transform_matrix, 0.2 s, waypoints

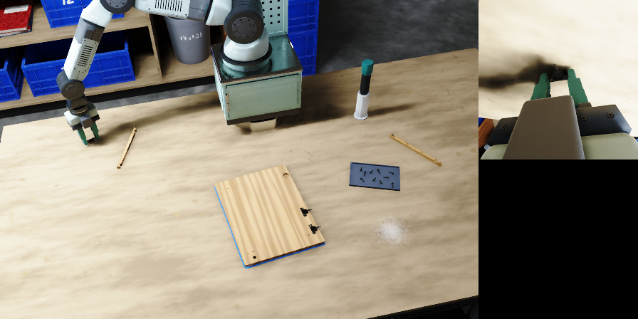R -6 -581 18, 0 0 -100, 41 -91 0, 33. Camera 1352 -247 1173, -70 9 -71, 18 98 -6
matrix: 0.911 0.413 0.002 -0.006 0.413 -0.911 0.002 -0.581 0.002 -0.001 -1.000 0.018; gripper: 0.033

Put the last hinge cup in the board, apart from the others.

matrix: 0.911 0.413 0.002 -0.001 0.413 -0.911 0.001 -0.577 0.002 0.000 -1.000 0.033; gripper: 0.000
